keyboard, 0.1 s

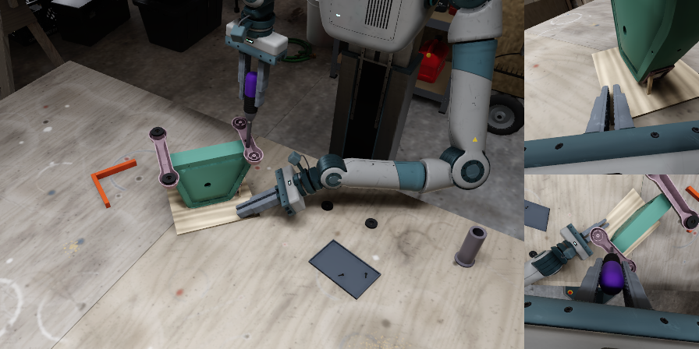R -22 642 912, -8 100 0, -82 -6 57, 33. L -50 954 840, -88 46 -11, -12 1 99, 8. Base. Camera 976, 0 70 72, 100 0 0

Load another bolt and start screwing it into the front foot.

R> a3 r2 l1 x10
